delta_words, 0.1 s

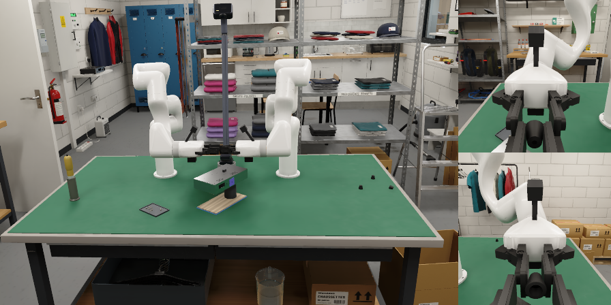R -84 543 1668, 100 0 -8, -8 -1 -100, 34. L -34 544 1663, -100 1 7, 7 1 100, 16. Camera 797, -1 32 95, 100 3 0

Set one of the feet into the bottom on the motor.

R right 0 tipaway 0 close 22 L right 0 tipaway 0 close 6
